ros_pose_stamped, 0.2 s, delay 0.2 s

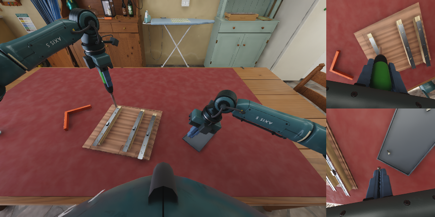R 416 -120 66, 2 38 -93, -17 -91 -37, 2. L 559 232 237, 0 -1 -100, -74 -67 0, 30. Base. Head 0 45. Camera 111 0 527, 71 0 -71, 0 -100 0
right_pose: {position: {x: 0.4160, y: -0.1202, z: 0.0663}, orientation: {x: -0.978, y: 0.086, z: 0.008, w: 0.192}}
right_gripper: {position: 0.0018}
left_pose: {position: {x: 0.5593, y: 0.2317, z: 0.2374}, orientation: {x: 0.915, y: -0.404, z: 0.004, w: 0.003}}
left_gripper: {position: 0.0300}
base: {forward: 0.0000, left: 0.0000, turn_left: 0.000}
head: {pan: 0.000, tilt: 0.784}

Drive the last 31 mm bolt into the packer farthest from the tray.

right_pose: {position: {x: 0.4132, y: -0.1039, z: 0.0835}, orientation: {x: -0.940, y: -0.114, z: -0.050, w: 0.318}}
right_gripper: {position: 0.0000}
left_pose: {position: {x: 0.5227, y: 0.1731, z: 0.2786}, orientation: {x: 0.946, y: -0.323, z: 0.001, w: 0.003}}
left_gripper: {position: 0.0002}
head: {pan: 0.003, tilt: 0.784}
